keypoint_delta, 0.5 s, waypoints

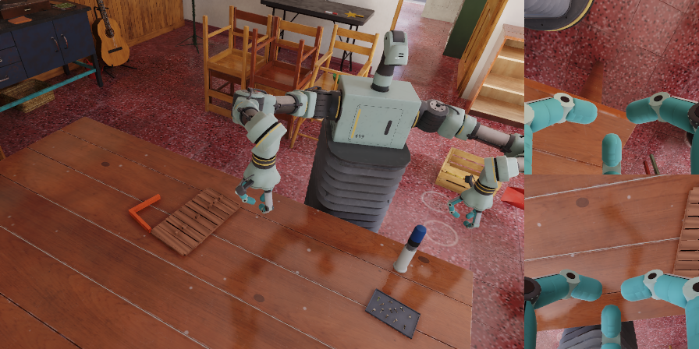R 45 683 691, 0 100 1, -41 -1 91, 20, tips 0 -18 132, 15 9 132, -15 9 132. L 783 857 848, 2 100 3, 90 -3 43, 29, tips 0 23 133, 19 -12 133, -19 -11 133. Base. Camera 997, 5 64 77, 100 -8 0

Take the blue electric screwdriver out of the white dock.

R704500457502500498503501499i500500500m500500500 L501500500495500498503500502t500500500i500500500m500500500
